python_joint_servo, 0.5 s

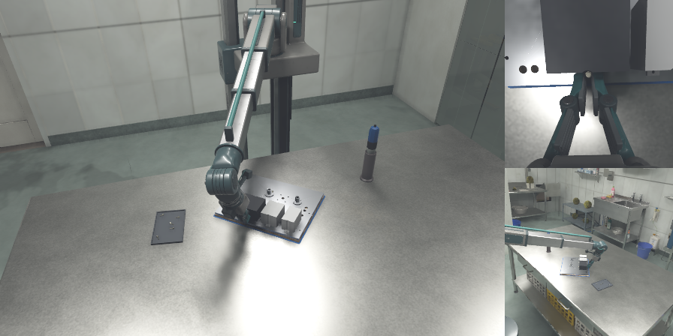R joints 23 79 233 232 8 -104 -162, 808 -297 36, -33 28 -90, 66 75 0, 6. Torso joints 690. Base. Camera 1682 -464 831, -80 19 -57, 25 97 -4
arm.servo_j([0.410, 1.376, 0.233, 0.232, 0.135, -1.808, -2.827])
arm.gripper.move(0.006)
torso.move(0.690)
base.move(0.000, 0.000, 0.000)

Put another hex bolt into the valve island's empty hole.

arm.servo_j([0.410, 1.372, 0.233, 0.233, 0.135, -1.804, -2.828])
arm.gripper.move(0.021)
